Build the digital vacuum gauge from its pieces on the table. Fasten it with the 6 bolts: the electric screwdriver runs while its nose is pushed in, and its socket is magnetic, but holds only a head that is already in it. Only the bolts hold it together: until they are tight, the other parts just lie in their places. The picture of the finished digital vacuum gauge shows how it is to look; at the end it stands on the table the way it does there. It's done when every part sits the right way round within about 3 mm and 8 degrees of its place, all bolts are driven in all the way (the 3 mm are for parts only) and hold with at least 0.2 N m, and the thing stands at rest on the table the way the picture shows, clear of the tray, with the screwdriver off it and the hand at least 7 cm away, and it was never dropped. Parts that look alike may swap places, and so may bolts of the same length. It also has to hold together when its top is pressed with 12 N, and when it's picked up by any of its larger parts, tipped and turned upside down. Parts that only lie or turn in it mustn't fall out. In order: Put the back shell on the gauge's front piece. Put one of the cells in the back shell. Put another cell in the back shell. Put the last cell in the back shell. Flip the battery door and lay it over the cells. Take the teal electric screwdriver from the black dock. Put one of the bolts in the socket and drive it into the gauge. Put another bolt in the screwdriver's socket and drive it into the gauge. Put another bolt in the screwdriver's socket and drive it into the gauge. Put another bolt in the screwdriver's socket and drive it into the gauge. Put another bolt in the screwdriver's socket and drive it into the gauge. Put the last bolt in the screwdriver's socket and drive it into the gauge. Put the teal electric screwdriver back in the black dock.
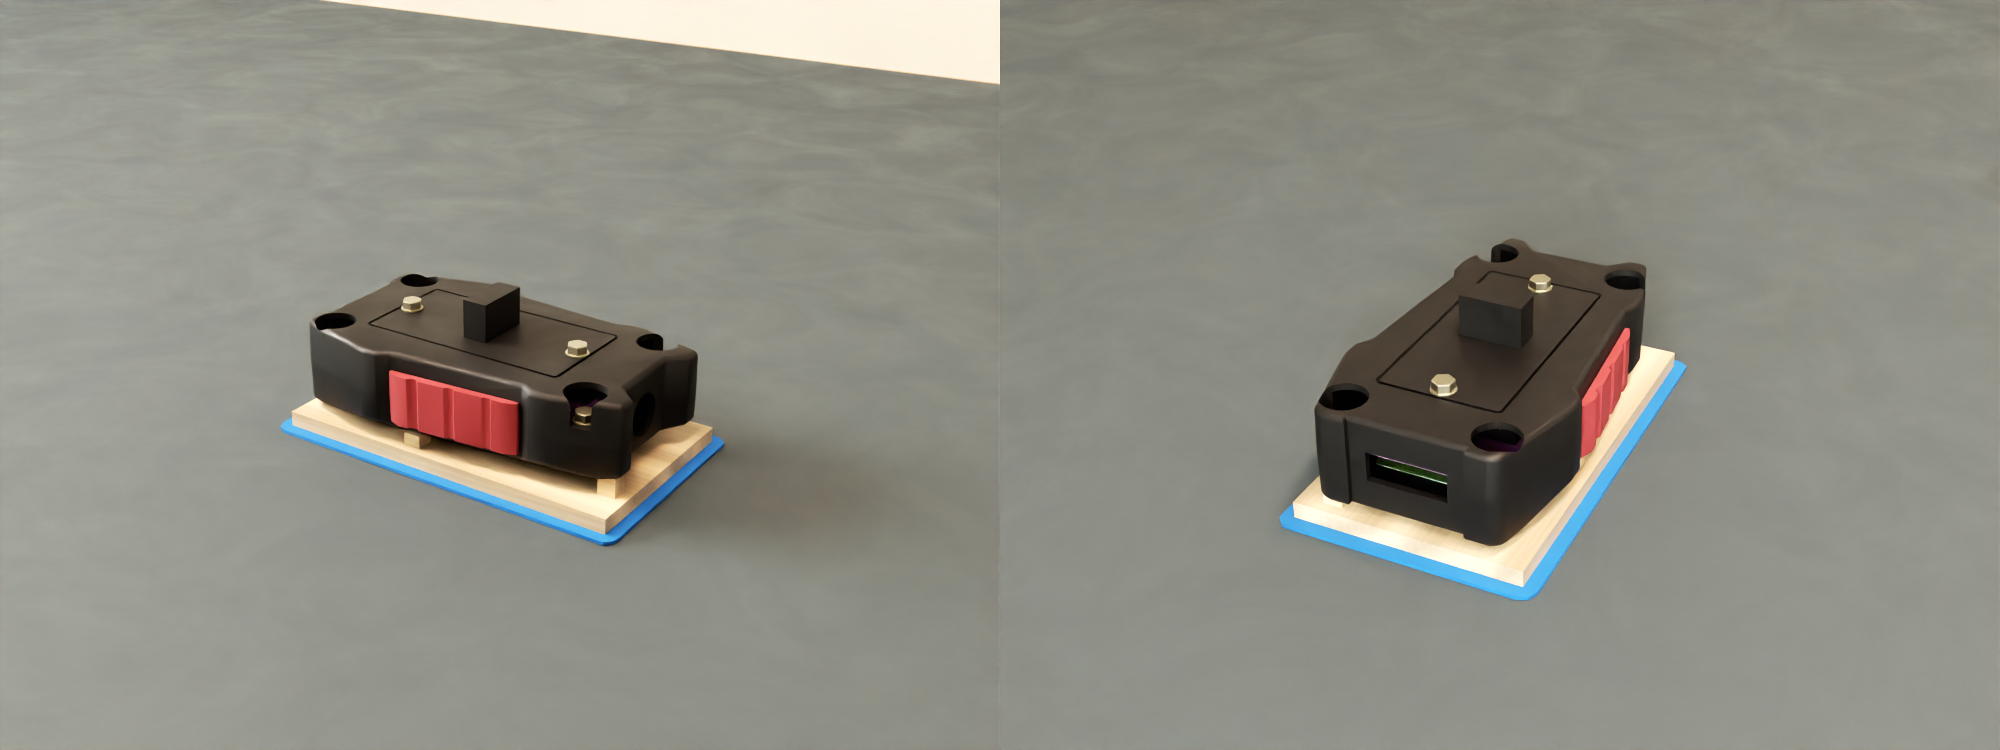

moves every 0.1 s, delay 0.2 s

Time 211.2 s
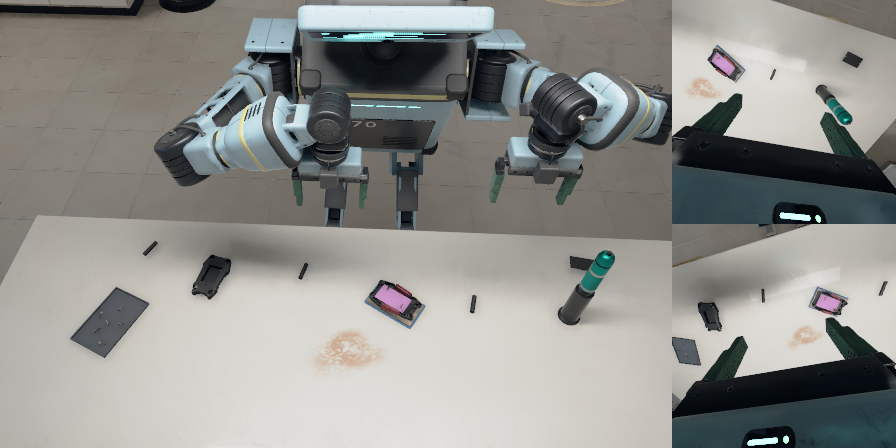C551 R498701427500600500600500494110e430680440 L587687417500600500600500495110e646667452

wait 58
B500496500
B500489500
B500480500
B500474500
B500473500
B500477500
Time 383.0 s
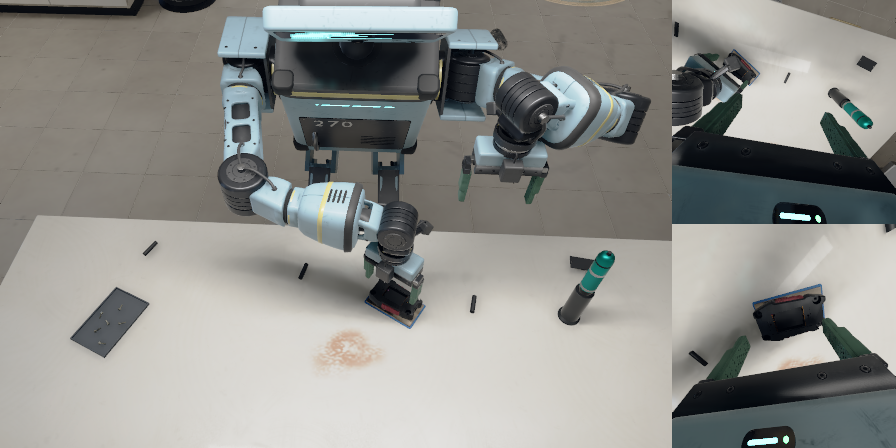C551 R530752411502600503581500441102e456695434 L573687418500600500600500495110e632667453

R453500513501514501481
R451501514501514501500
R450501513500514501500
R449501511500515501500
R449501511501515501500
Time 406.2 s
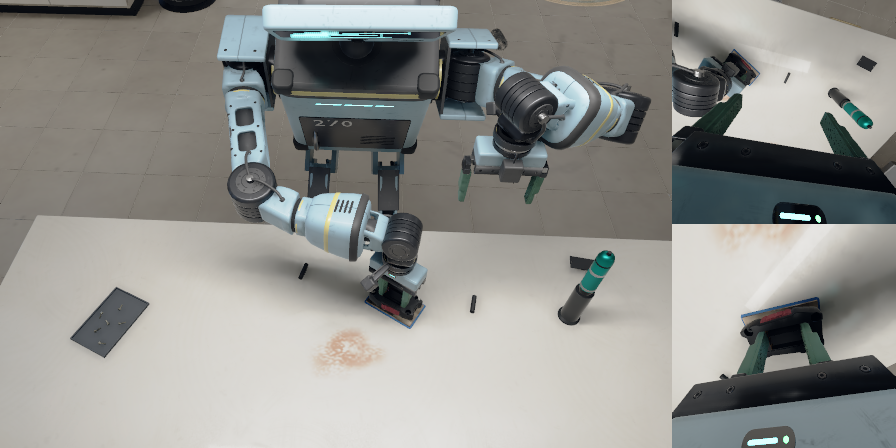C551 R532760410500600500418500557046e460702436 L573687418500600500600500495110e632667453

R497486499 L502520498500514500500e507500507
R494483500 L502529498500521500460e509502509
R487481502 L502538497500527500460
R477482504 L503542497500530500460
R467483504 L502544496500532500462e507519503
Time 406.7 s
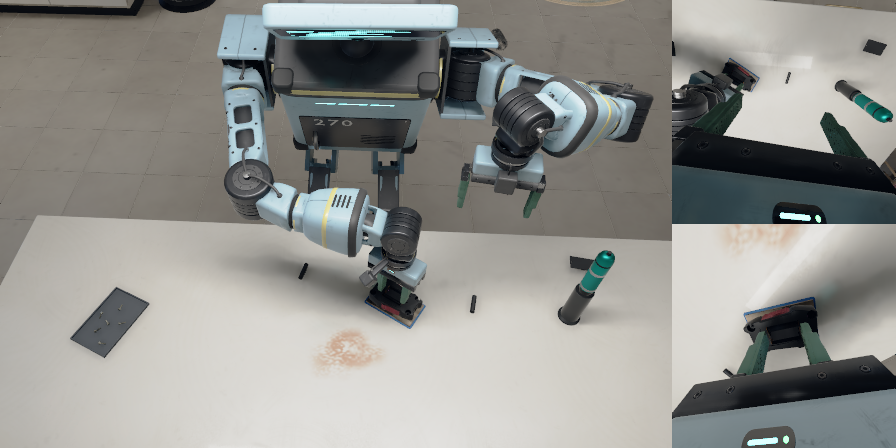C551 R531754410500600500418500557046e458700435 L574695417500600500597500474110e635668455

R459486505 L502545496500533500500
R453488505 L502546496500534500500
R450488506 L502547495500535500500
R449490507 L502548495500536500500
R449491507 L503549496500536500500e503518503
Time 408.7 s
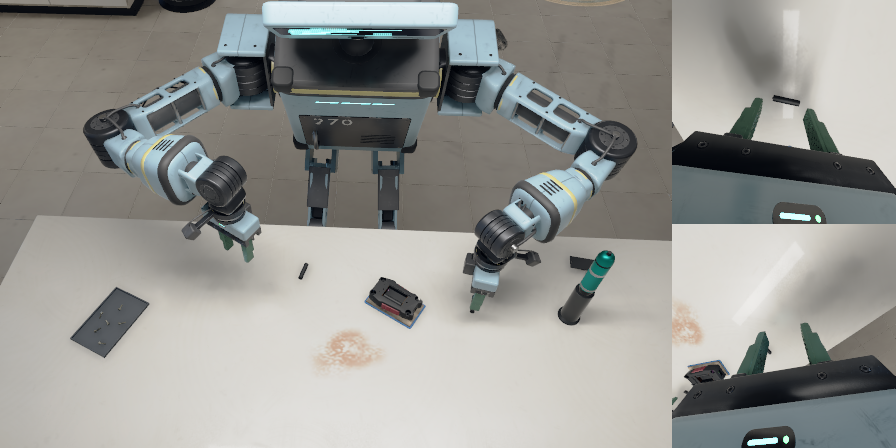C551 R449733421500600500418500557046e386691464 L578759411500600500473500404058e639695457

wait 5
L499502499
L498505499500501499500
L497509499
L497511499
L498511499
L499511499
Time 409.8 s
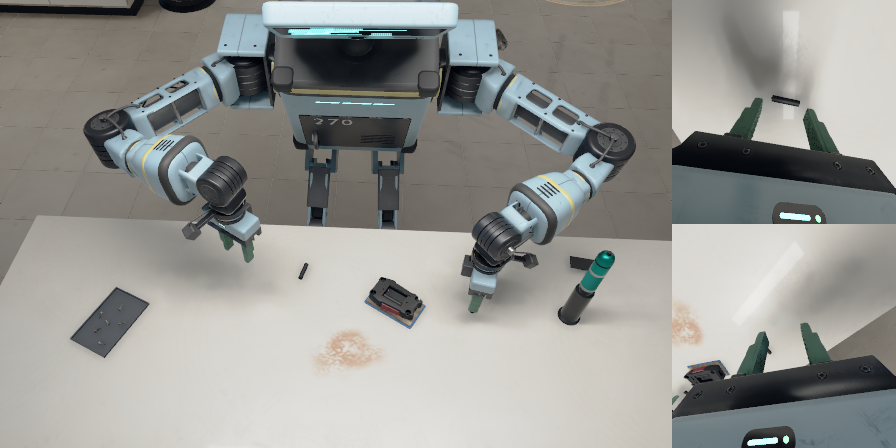C551 R449733421500600500418500557046e386691463 L577761410500600500472500404058e638696456

L499509499
L500506499
L500502500
hold
L500500500500500500460
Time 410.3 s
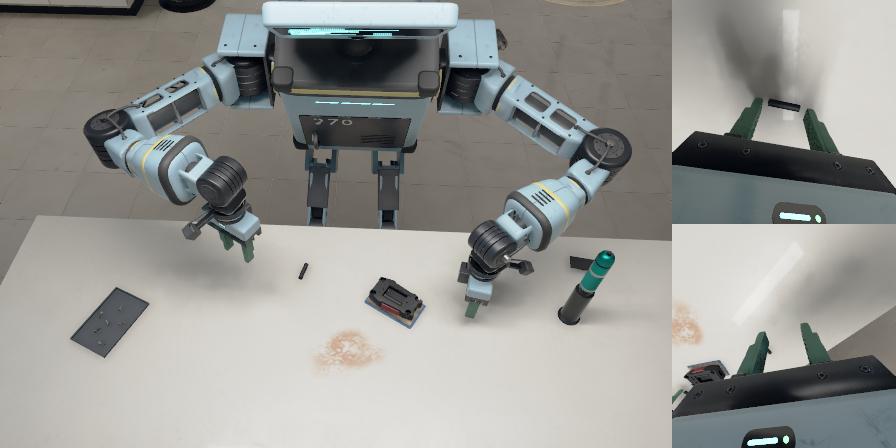C551 R449733421500600500418500557046e386691463 L576766410501600500472500404058e637698456

L500500500500500500460
L500500500500500500460
L500500500500500500460
L500500500500500500490
L500500500500500500490
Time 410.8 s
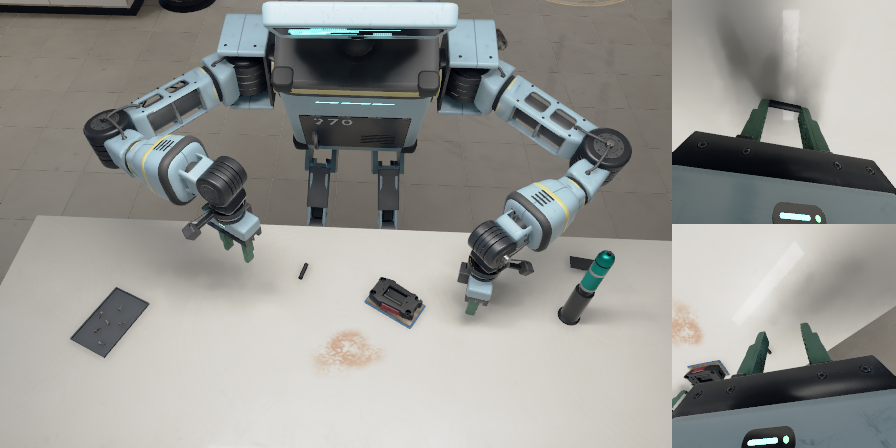C551 R449733421500600500418500557046e386691463 L576766410501600500472500404042e637698456

L500500500500500500490
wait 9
L500497500
L500494500
L499487500500499500500
L497479500500497500500
L491474500500491500500
L483475500501484500500
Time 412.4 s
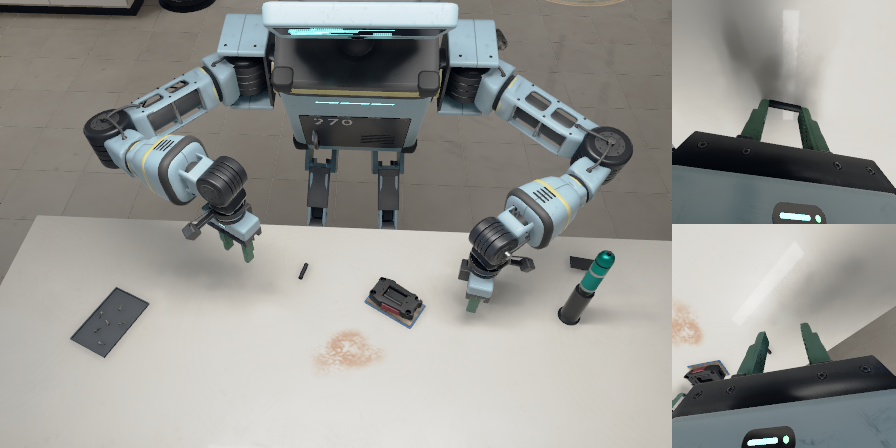C551 R449733421500600500418500557046e386691463 L576762410501600500473500404042e637697456

L472479500500476500500e485493483
L465486502500470500500
L460491502500466500500
L457496502500464500500
L455500502500464500500e468503476
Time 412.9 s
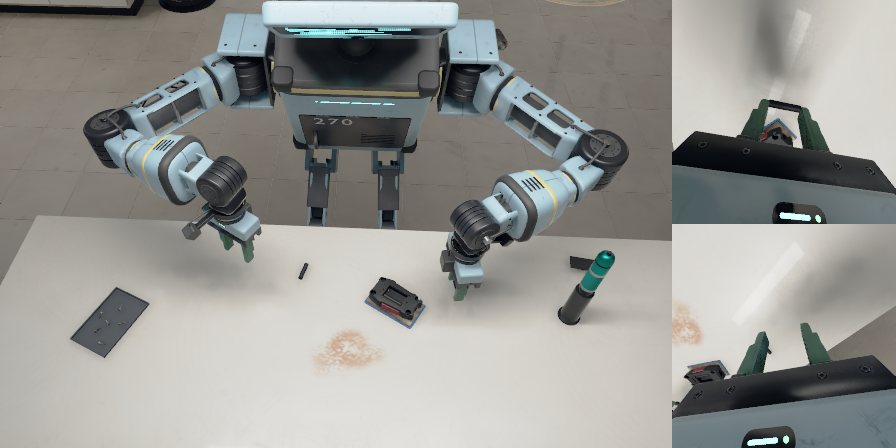C551 R449733421500600500418500557046e386691463 L563751410501600500513500401042e631693449

L455502502500465501500
L460502502500467501500
L465503502500471501500
L474503500500478500500
L483502499500486500500
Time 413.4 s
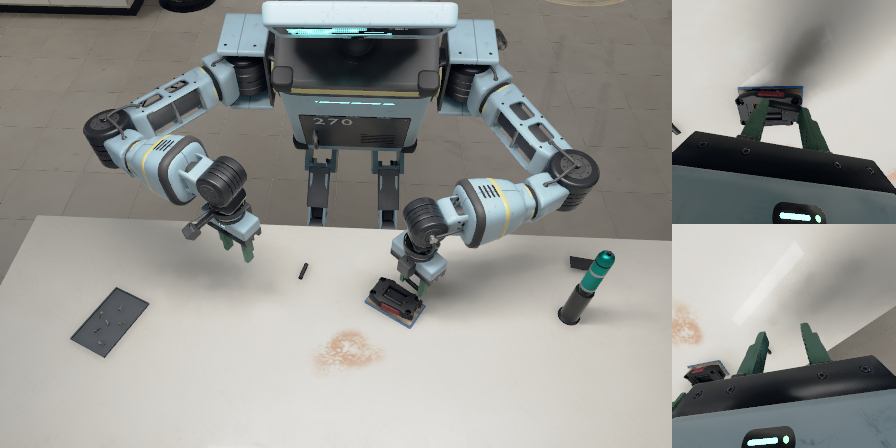C551 R449733421500600500418500557046e386691463 L542751412500600500566500425042e614696438

L491501499500493500500
L497501500500497500500
hold
hold
hold
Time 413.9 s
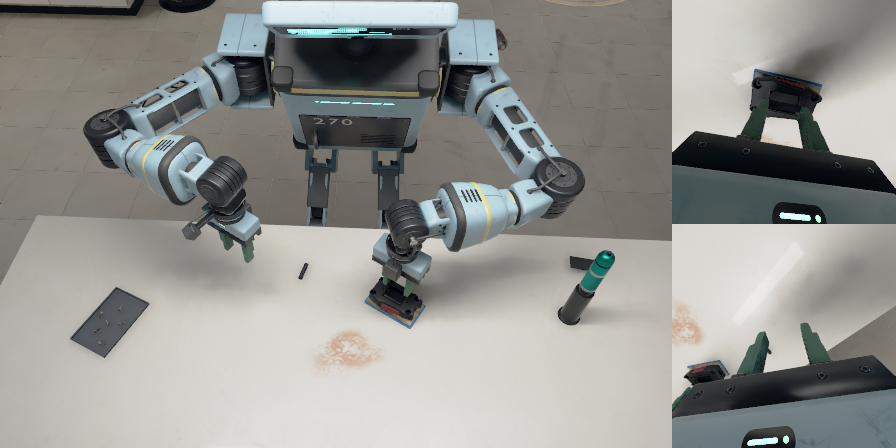C551 R449733421500600500418500557046e386691463 L534752412500600501582500443042e607698435

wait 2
L500501500
L500503500
L500505500
L500505500
L500504500
L500504500e501498500
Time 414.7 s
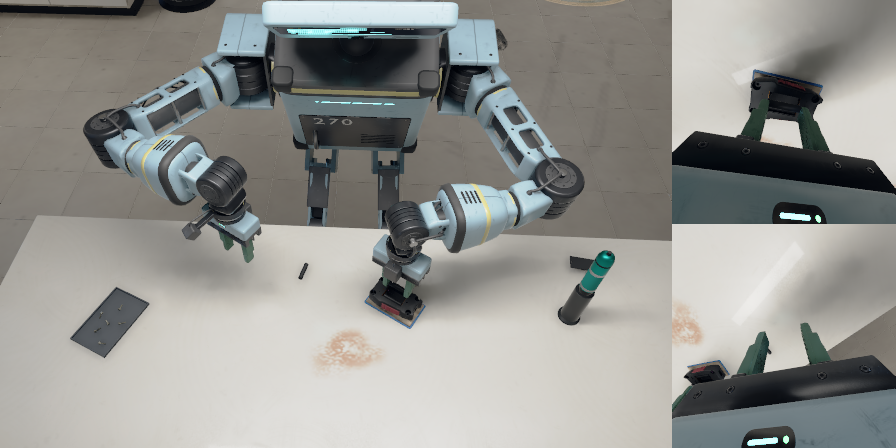C551 R449733421500600500418500557046e386691463 L534754412500600501582500443042e607699435

L500505500
L500505500
L500505500
L500504500
L500505500
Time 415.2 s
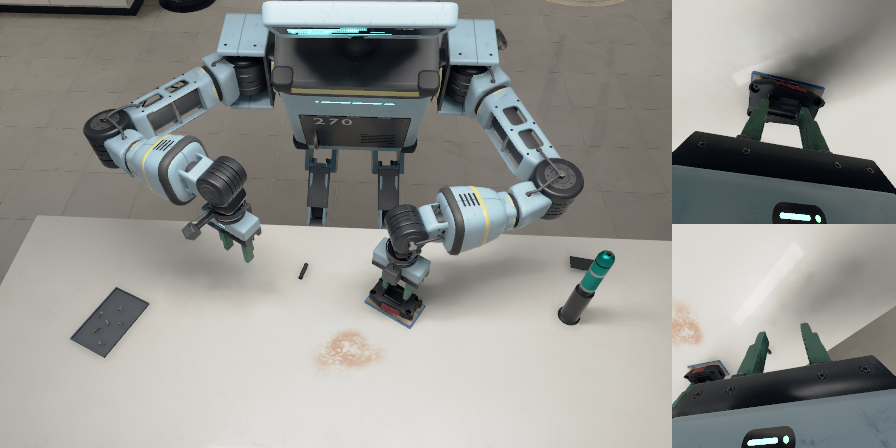C551 R449733421500600500418500557046e386691463 L534756412500600501582500443042e607699435

L500505500
L500504500
L500503500
L500502501
L500502501
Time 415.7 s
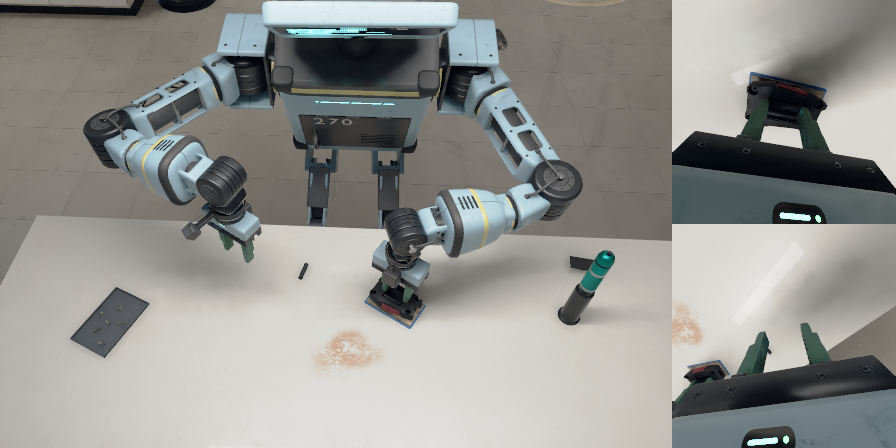C551 R449733421500600500418500557046e386691463 L534759412500600501582500443042e607700435

L500502500
L500502500
L500502500
L500503500
hold
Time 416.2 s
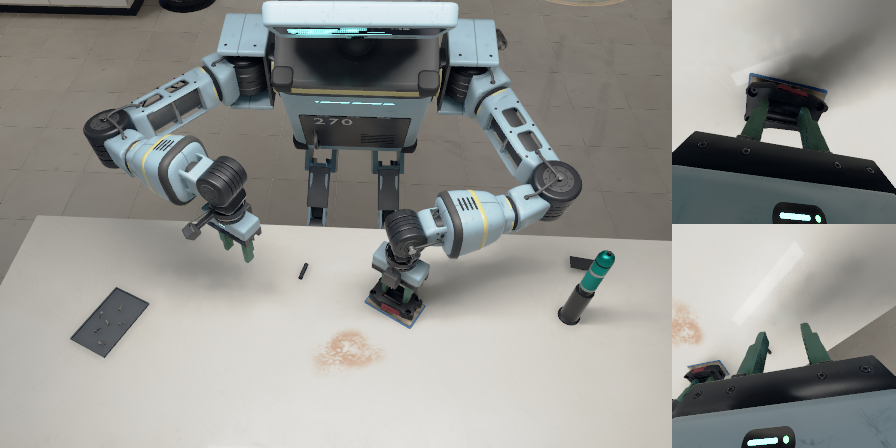C551 R449733421500600500418500557046e386691463 L534760412500600501582500443042e607701435

L500500500
hold
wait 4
L500500500500500500514
L500500500500500500504
hold
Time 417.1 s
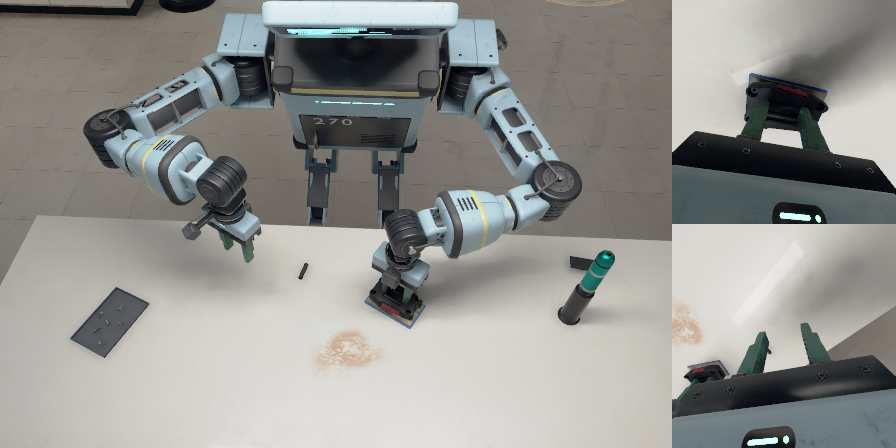C551 R449733421500600500418500557046e386691463 L534760412500600501582500443042e607701435

hold
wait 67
L500497500
L500493500
L499489501
L497486501500501500511
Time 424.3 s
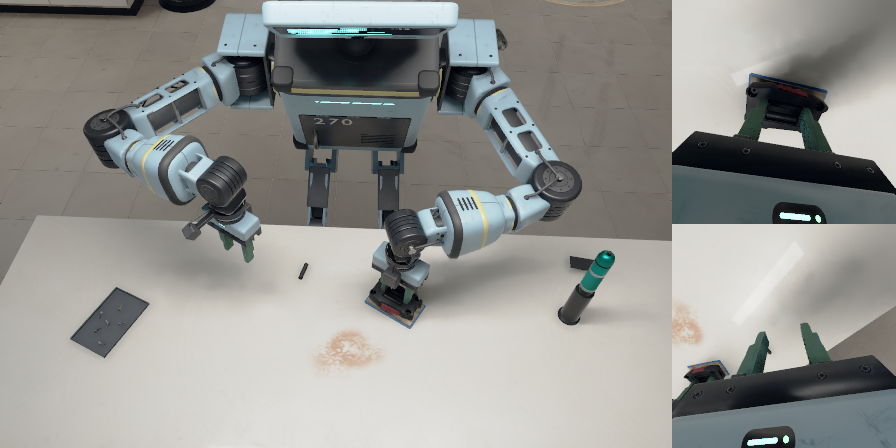C551 R449733421500600500418500557046e386691463 L534760412500600501582500443046e607701435

L493485502500505500500
L487487504500509500503
L478493508500514500500
L471497511500519500500
L465499512500523500500
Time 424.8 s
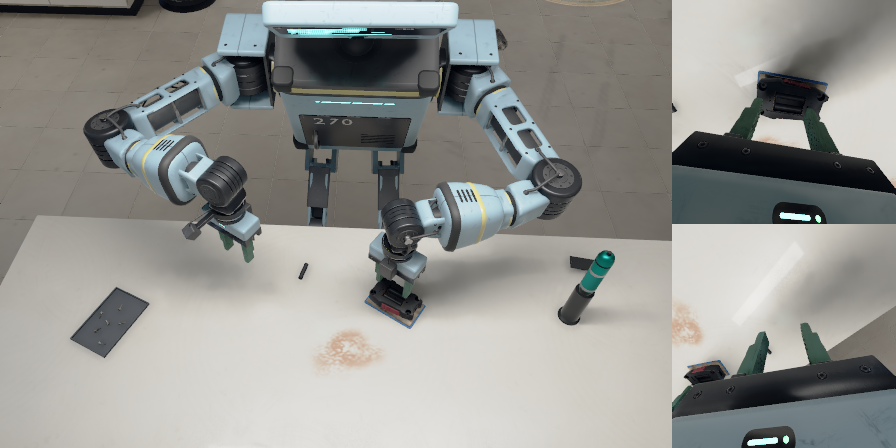C551 R449733421500600500418500557046e386691463 L531752413500600500578500437058e605698434

L462499513500526500500e467497491
L460499515500528500500
L458499517500528501500
L457501517500528501500
L457503516500528500500
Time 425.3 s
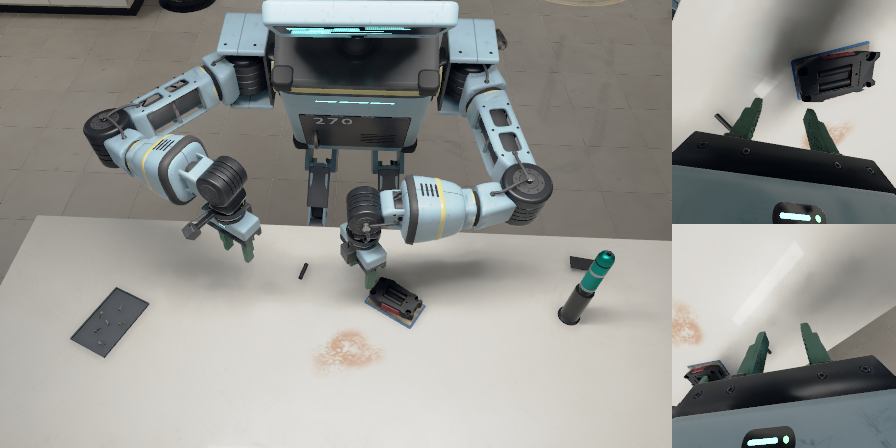C551 R449733421500600500418500557046e386690463 L514751419500600500548500413058e588697429

L458506516500528500500
L460510516500528500500e462501501
L466512514500525501500
L473513511499521501500
L482511506499514501500
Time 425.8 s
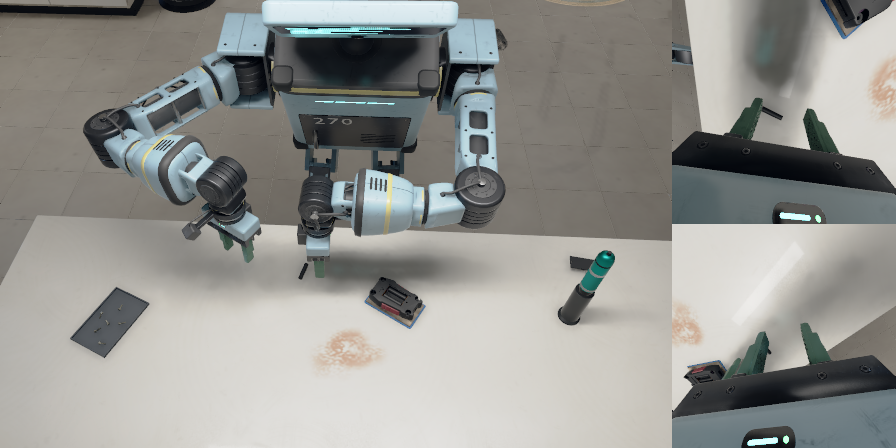C551 R449733421500600500418500557046e386691463 L491753428500600501498501400058e566698428

L490509504500509500500
L495504501
hold
L500500500500500500500
hold
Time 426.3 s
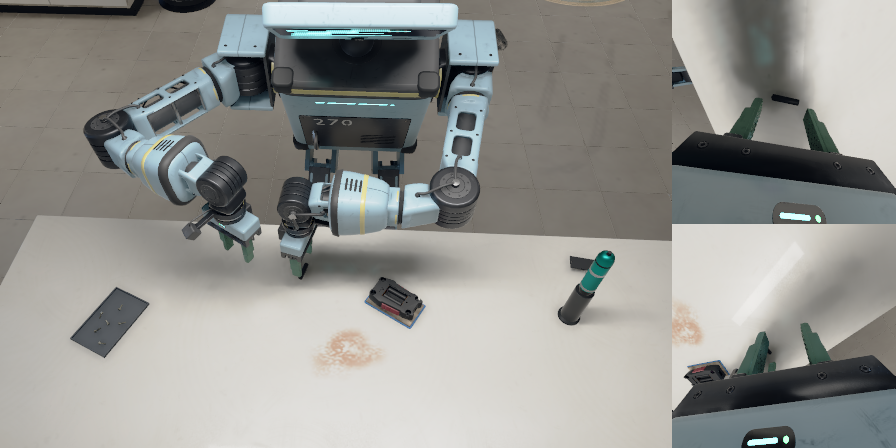C551 R449733421500600500418500557046e386691463 L480759433500600500468500405058e557700430

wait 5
L500502499
L501505499
L502508499
L501510498
L501511499
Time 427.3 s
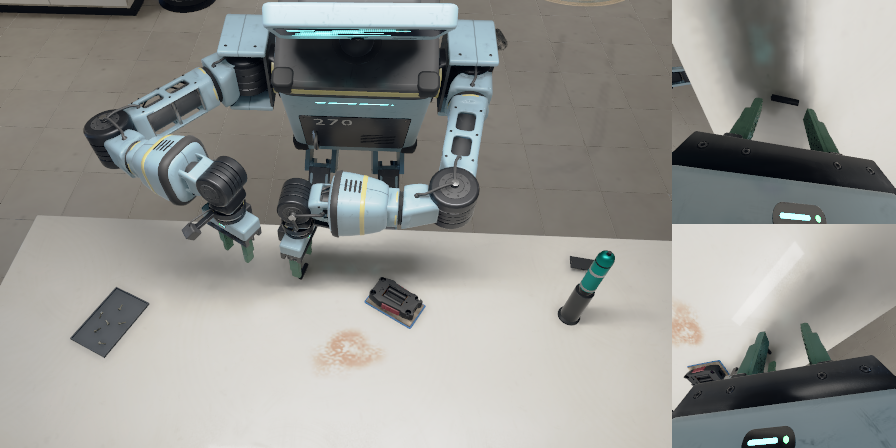C551 R449733421500600500418500557046e386691463 L480760433500600500468500405058e557701430

L500511500
L500509500
L500506500
L500503500
hold
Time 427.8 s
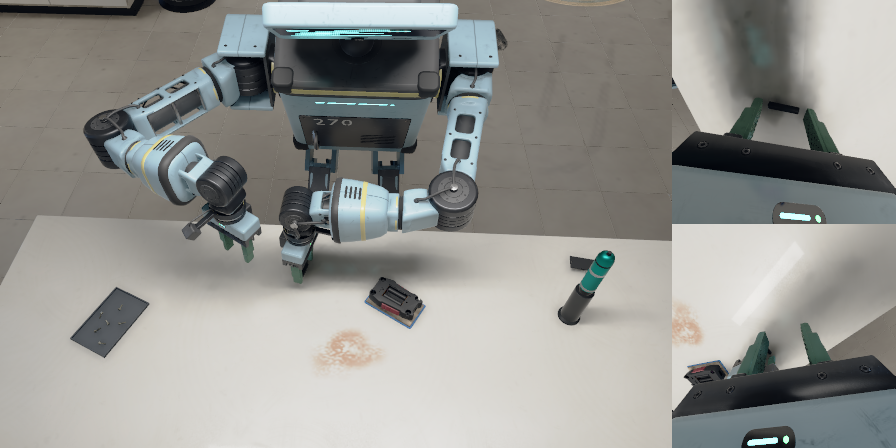C551 R449733421500600500418500557046e386691463 L481765432500600500468500405058e558704431

hold
L500500500500500500460
L500500500500500500460
L500500500500500500460
L500500500500500500490
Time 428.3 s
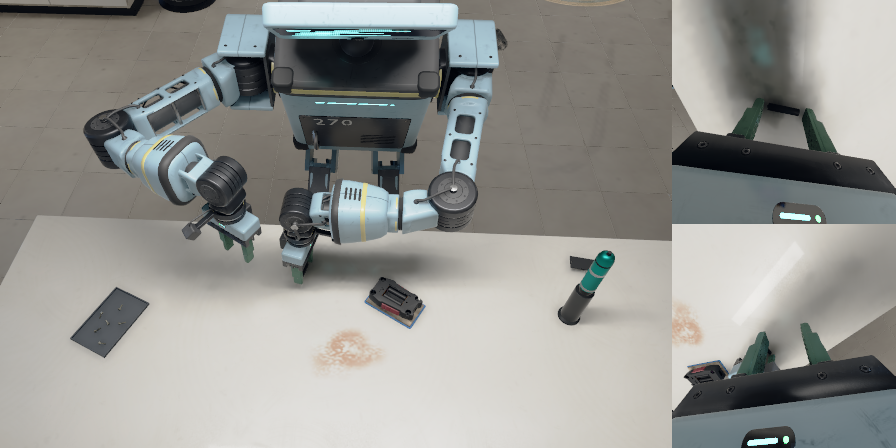C551 R449733421500600500418500557046e386691463 L481766432500600500468500405055e558704431

L500500500500500500490
L500500500500500500490
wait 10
L500496500
L500492500
L501485500500501501500
L502480500500503500500e503486497
L506477498500507500500
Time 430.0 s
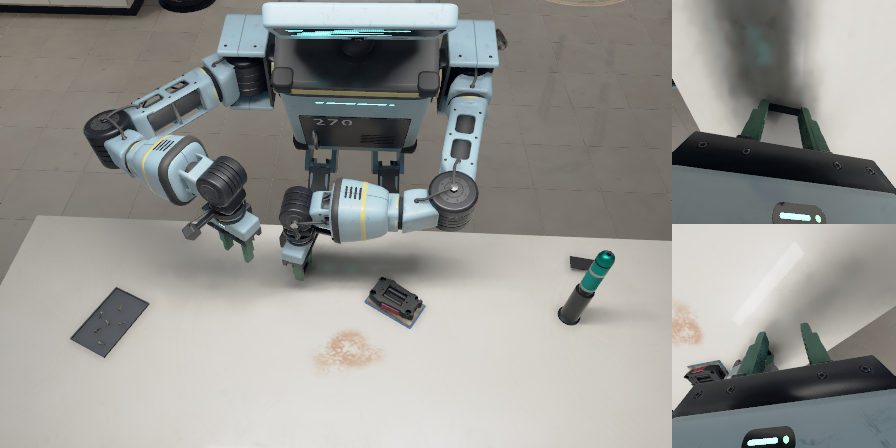C551 R449733421500600500418500557046e386691463 L481765432500600500468500405042e558703431

L510477497500512500500
L518480494500519500500
L523485492500525500500
L527490488500529500500
L529494486500532499500
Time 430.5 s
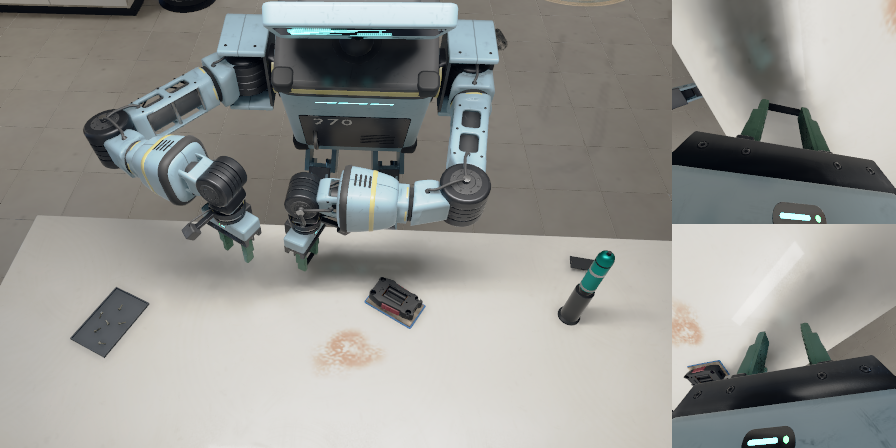C551 R449733421500600500418500557046e386691463 L484754431500600500455500411042e563696429

L532497485500533499500e530492499
L533499486500534500500
L534499486500534500500
L535500487500535500500
L536500486500535500500
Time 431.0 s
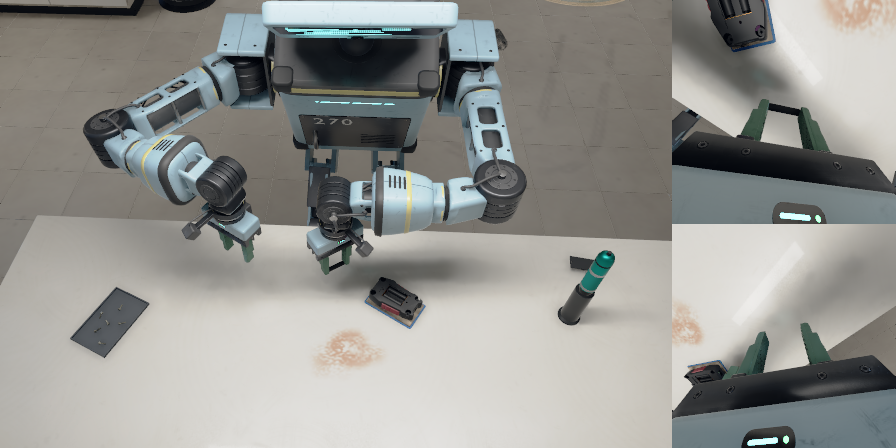C551 R449733421500600500418500557046e386691463 L501750423500600500411500454042e579693427

L536501486500534499500
L534502486500534499500e529495507
L533502487500534500500
L530503488500530500500
L526504490500526500500
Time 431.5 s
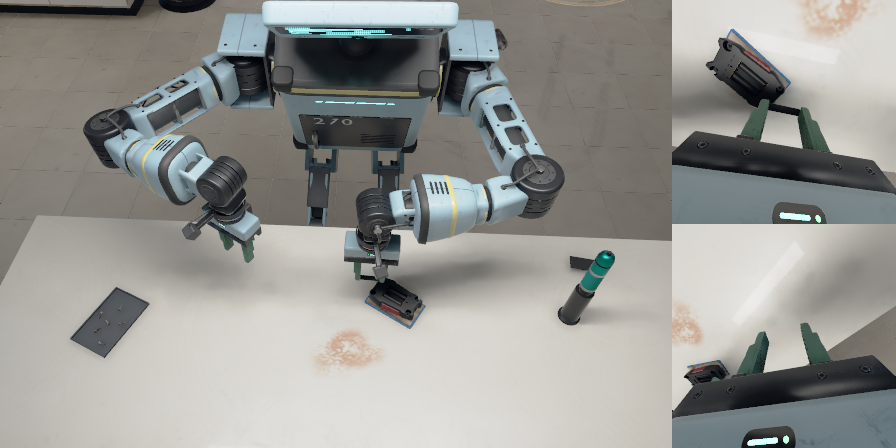C551 R449733421500600500418500557046e386691464 L519750417500600500401500510042e596691430

L519503492500519500500
L512502496500512500500
L505501498500506499500
hold
L500500500
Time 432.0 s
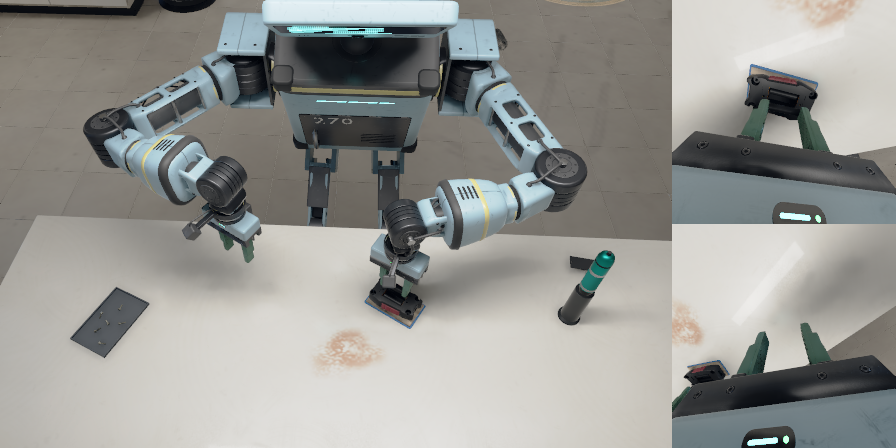C551 R449733421500600500418500557046e386690464 L532752411499600500417500555042e606691434

hold
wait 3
L500501500
L500503500
L499505500
L499505500
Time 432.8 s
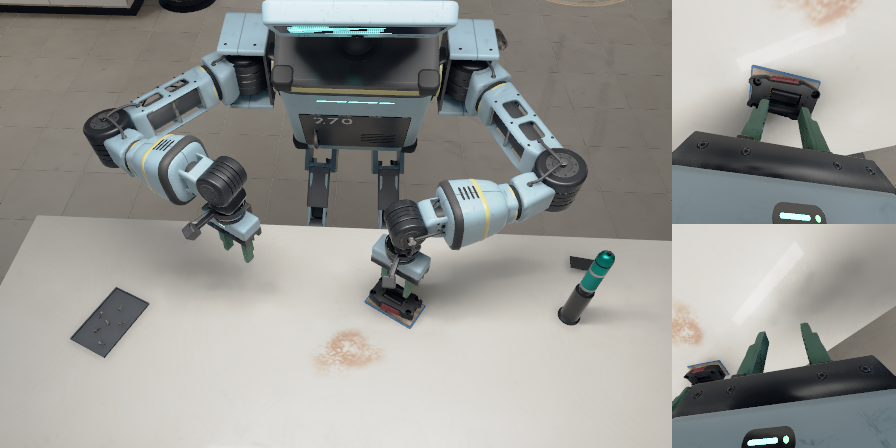C551 R449733421500600500418500557046e386690464 L533752411500600500418500557042e606691434

L500505500
L500505500500500501500
L500505500
L500505500
L500505500
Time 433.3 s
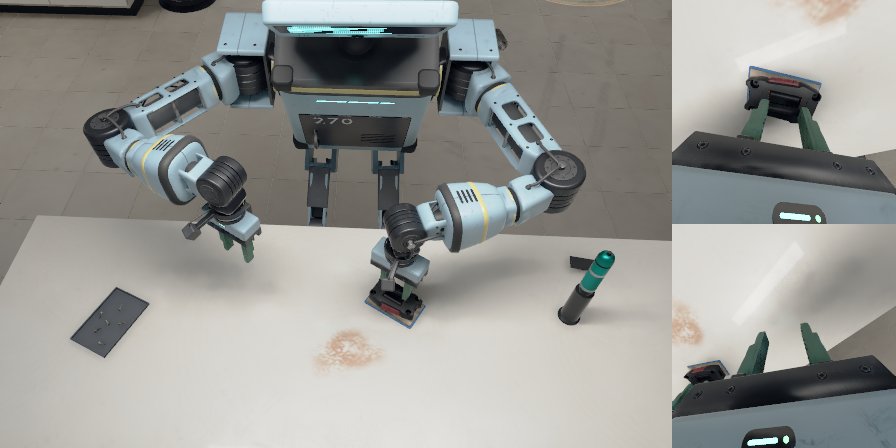C551 R449733421500600500418500557046e386690464 L533755411500600500418500557042e606693434

L500505501
L500506501
L500506500
L500504500
L500503500
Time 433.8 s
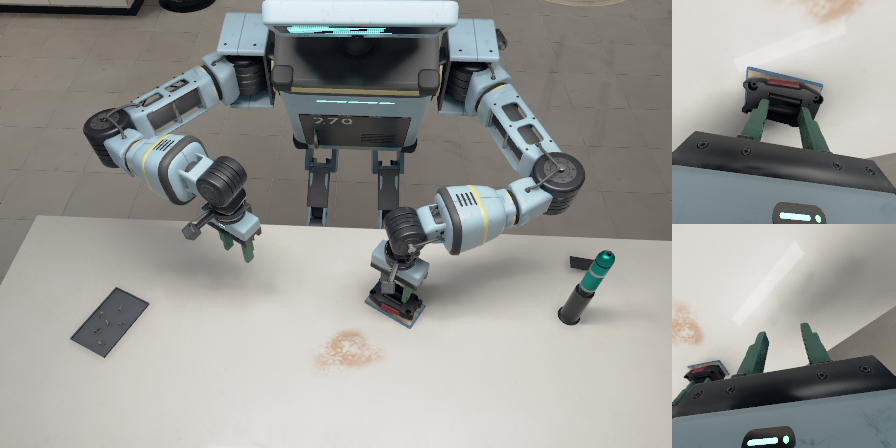C551 R449733421500600500418500557046e386690464 L533758411499600500418500557042e606694434

L500503500
hold
L500502500
hold
L500502500
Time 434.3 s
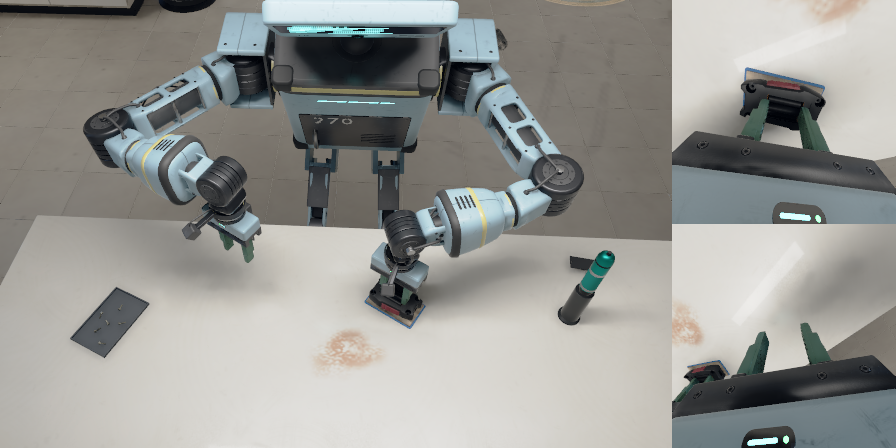C551 R449733421500600500418500557046e386690464 L533759411499600500418500557042e606695434

L500500500
hold
hold
hold
hold
hold
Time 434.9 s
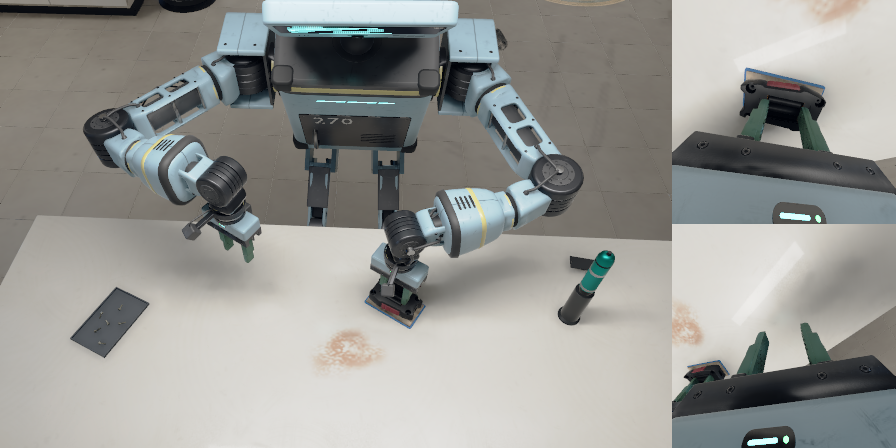C551 R449733421500600500418500557046e386690464 L533760411499600500418500557042e606695434

L500500500500500500514
L500500500500500500504
hold
hold
hold
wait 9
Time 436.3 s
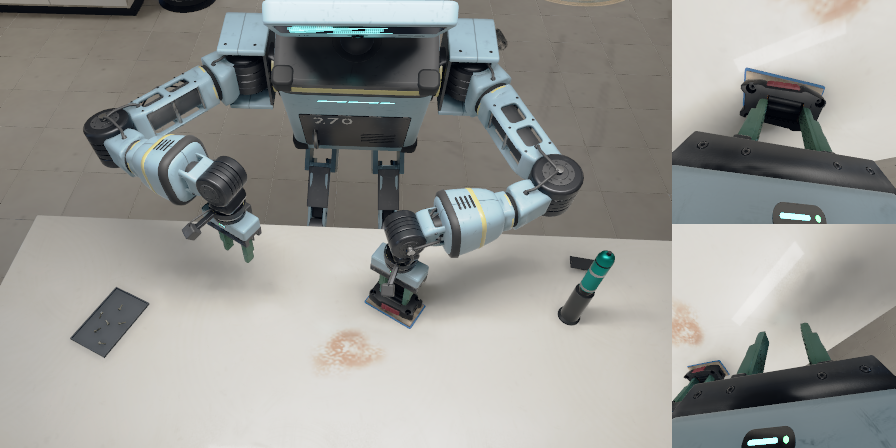C551 R449733421500600500418500557046e386690464 L533760411499600500418500557046e606695434

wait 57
L500498500
L501496500
L501490500
L502483501500499500500
L505474502500496500505
L508468502500492500500
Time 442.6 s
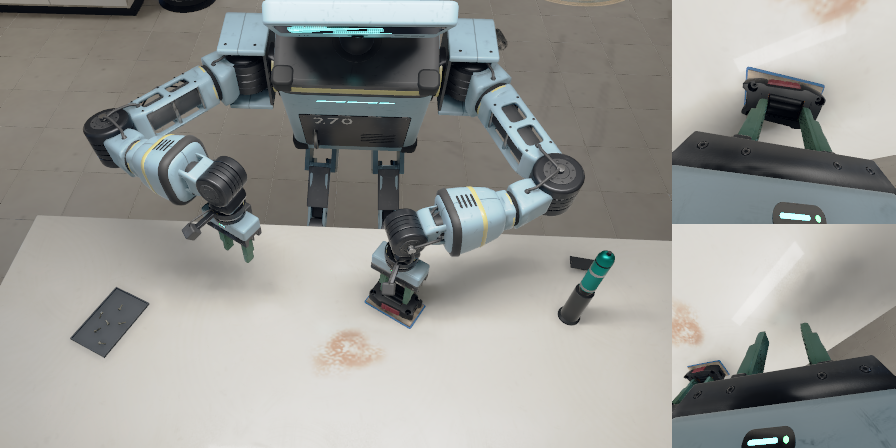C551 R449733421500600500418500557046e386690464 L533758411499600500418500557046e607695434

L513464502500487500500
L519465504501484500500
L527470506501482500500e523483512
L534478507500481499500
L539487508500481499500
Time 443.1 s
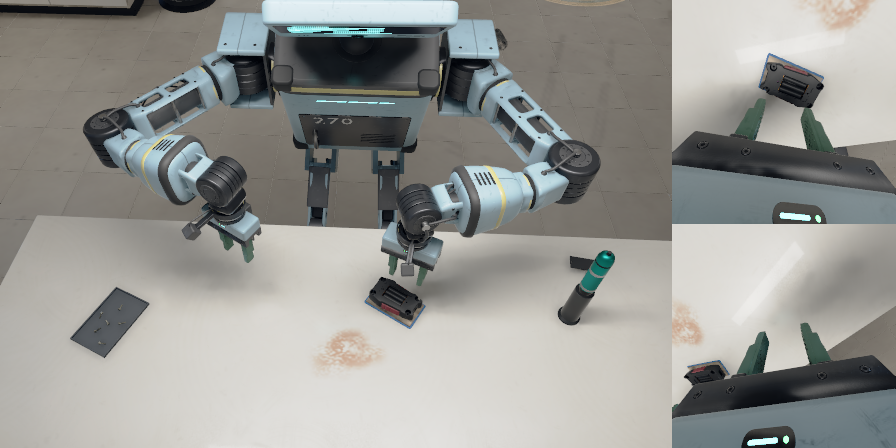C551 R449733421500600500418500557046e386690464 L537743412499600499410500544051e613687436

L543495509500481500500
L546499511501481500500
L547500512501481500500
L546500511500481500500e533498535
L545500511500481500500
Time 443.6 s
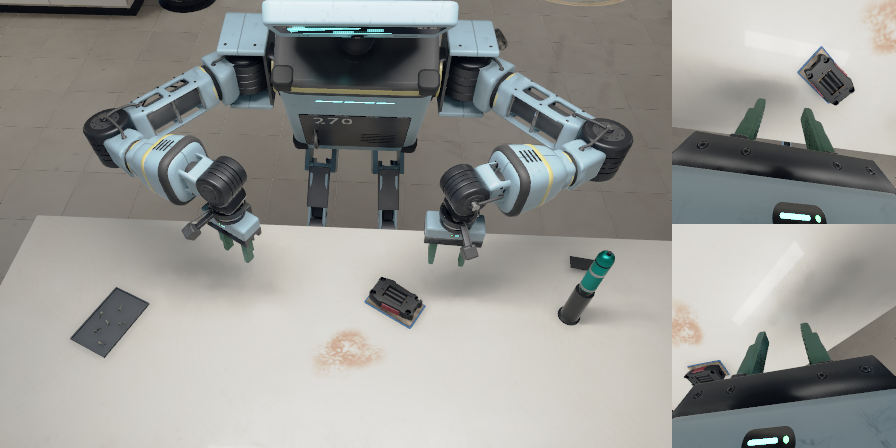C551 R449733421500600500418500557046e386690464 L560734417500600499400500507051e631684448

L546500512501481500500
L547500512500480499500
L548501512500480499500
L549502511500481500500
L548502511500481500500
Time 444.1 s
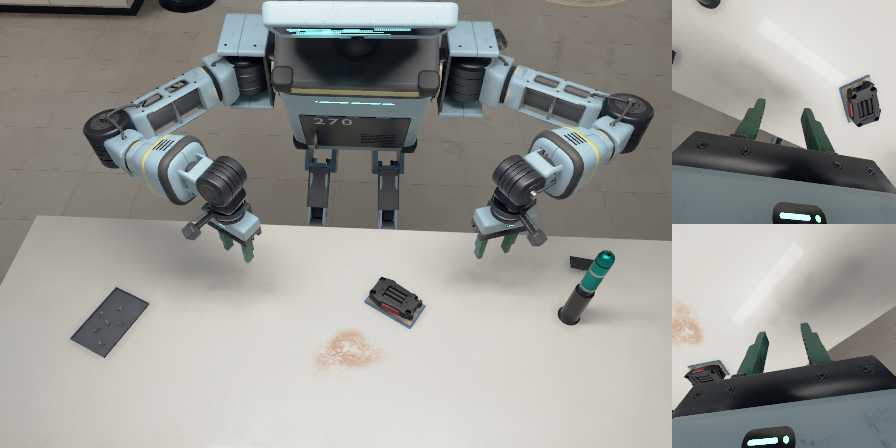C551 R449733421500600500418500557046e386691463 L585734423500600499404499471051e647684469

L547501511500481500500
L547500512501481500500
L549499512501481500500
L549500511500481499500
L547501510500480499500
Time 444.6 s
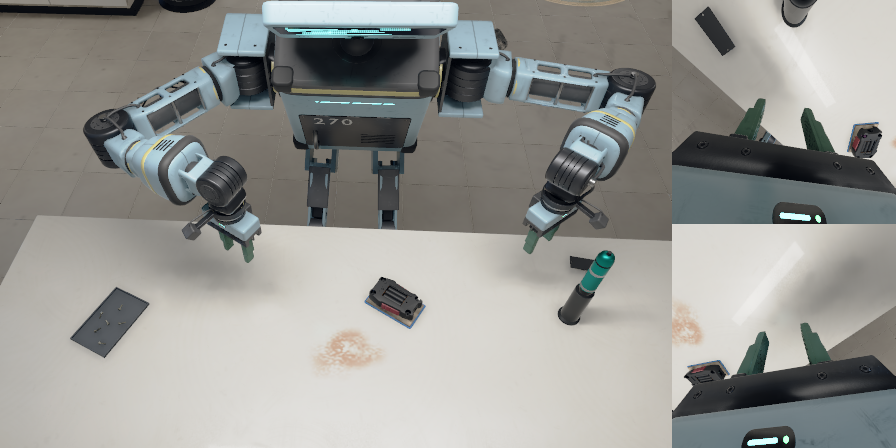C551 R449733421500600500418500557046e386691463 L611735428499600500421499439051e656685491

L543505510500481500500
L539510509500481500500
L533519508500481499500
L526528506500482499500
L520532503500483500500
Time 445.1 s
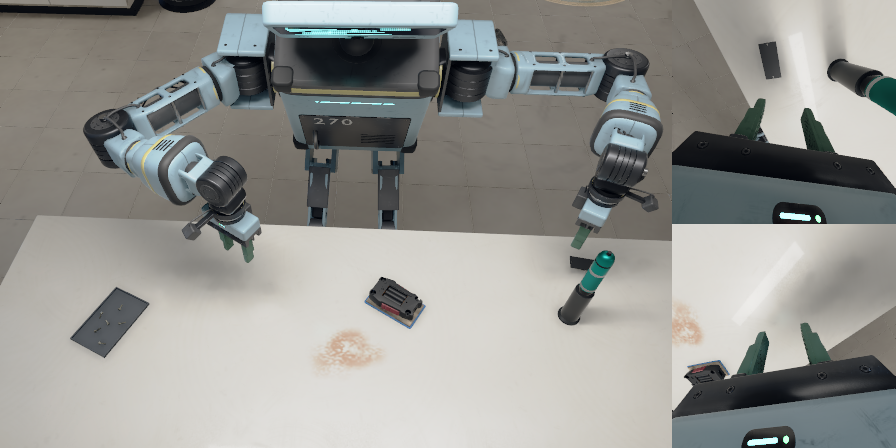C551 R449733421500600500418500557046e386691463 L635737434499600499448499415051e658684508

L516532503500485500500
L512527502500488499500
L507518502500492499500e500504501
Re500499500 L503510501500496500500
L502504501e500502501
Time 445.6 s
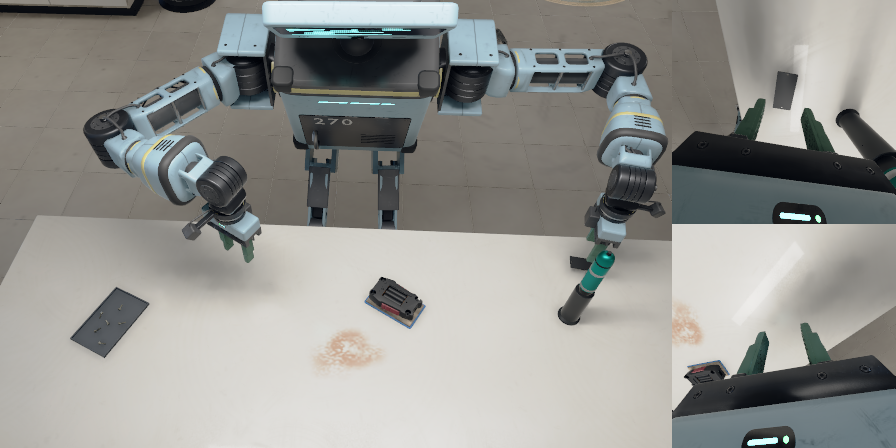C551 R449733421500600500418500557046e386691463 L646752436500600500475500403051e658684511

hold
hold
hold
hold
hold
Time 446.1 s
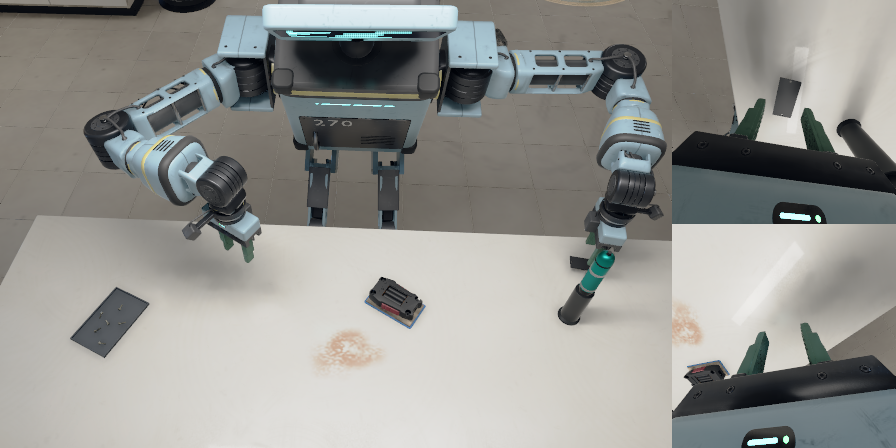C551 R449733421500600500418500557046e386691463 L647755436500600500479500402051e658685511

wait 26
L499502499
L499505498
L499510498
L499513499
L500514499
L500514499
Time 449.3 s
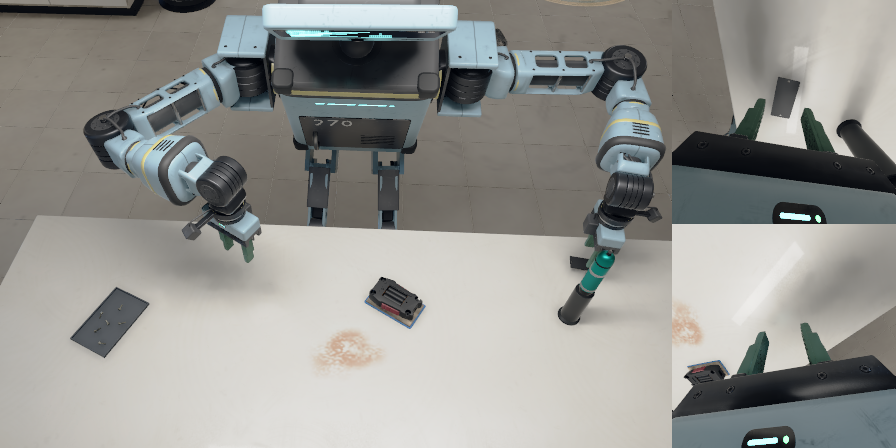C551 R449733421500600500418500557046e386691463 L647757435500600500478500402051e658685510

L500514500
L499513501
L499510500
L500507500
hold
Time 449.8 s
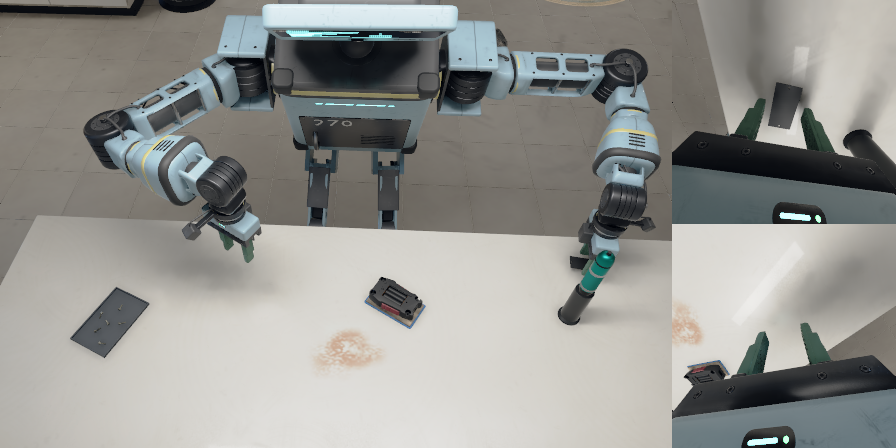C551 R449733421500600500418500557046e386691463 L646765435500600500478500402051e658686508

hold
L500500500500500500460
L500500500500500500460
L500500500500500500460
L500500500500500500464
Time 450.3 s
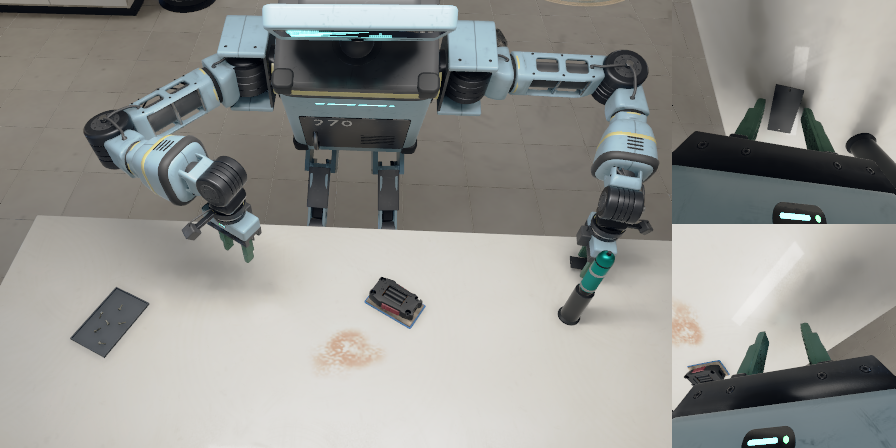C551 R449733421500600500418500557046e386691463 L646767435500600500478500402050e658686507

hold
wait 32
R501500500500498499500 L500498500
R502499499500494497500 L500495500
R505498498499487495480 L500488500
R508496497498480492500 L499481500500500501500
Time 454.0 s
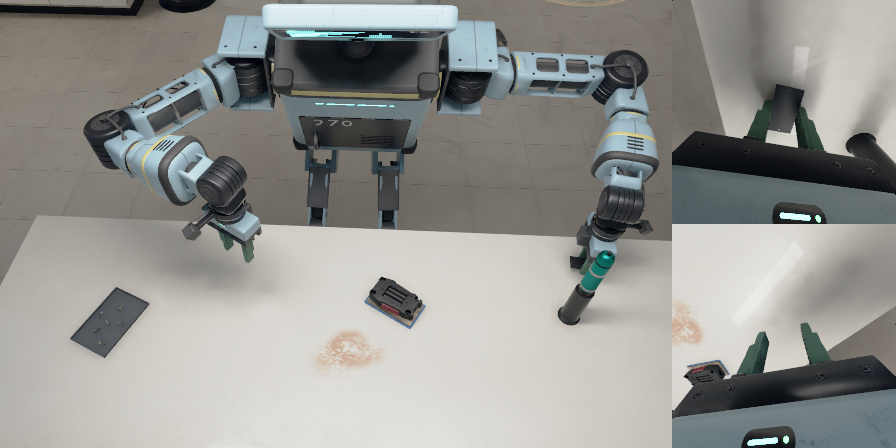C551 R449733421501600500417501556046e386691463 L646766435500600500478500402033e658686507

R511495496496473489500 L497473499500500503500
R513494496495468487500 L494465498500499505500
R514494495493466486500 L490459498500499508500
R514494495491466485500 L486456498501499511500
R514494495489467485500 L484454497501499512500
